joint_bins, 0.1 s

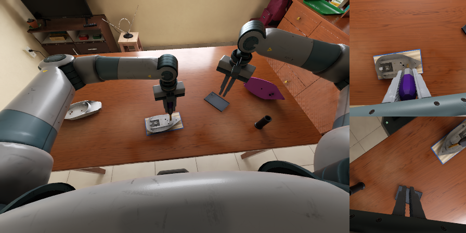R joints 77 55 -77 122 -95 96 -74, 507 -282 219, 0 0 -100, 65 76 0, 9. L joints 78 15 -90 112 -104 91 -77, 485 -17 145, 2 0 -100, 12 -99 0, 29. Torso joints 741. Base. Camera 122 -8 690, 50 -5 -86, -9 -100 0

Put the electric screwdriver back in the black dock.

128 128 128 128 128 128 128 19 130 128 130 129 131 130 129 38 128 128 128 128
